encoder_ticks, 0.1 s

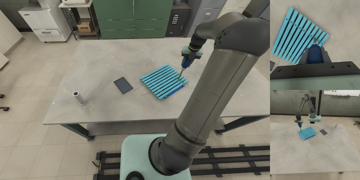R joints 30 30 11 87 -6 63 0, 559 -212 178, 0 0 -100, -30 -96 0, 33. Torso joints 429. Base. Camera 4 149 670, 57 -1 -82, -2 -100 0
2392,2393,2177,3038,1978,2769,2044,33,429,0,0,2048

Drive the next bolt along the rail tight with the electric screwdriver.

2393,2394,2177,3041,1979,2763,2043,24,429,0,0,2048
